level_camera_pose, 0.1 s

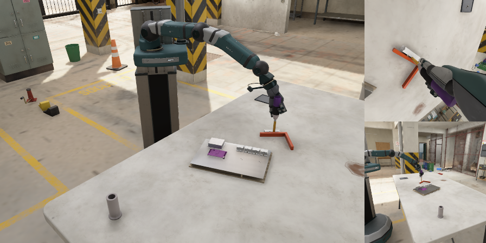R 439 673 1273, 18 51 -84, 59 63 51, 0, tips 72 92 78, 22 51 85, 5 42 72. Base. Camera 815, -2 48 88, 100 4 0
R610668568518551416559563551000t500500500i500500500m500500500 B500500500

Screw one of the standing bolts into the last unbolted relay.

R609668568518551416559563551000t492503502i500498494m500501493
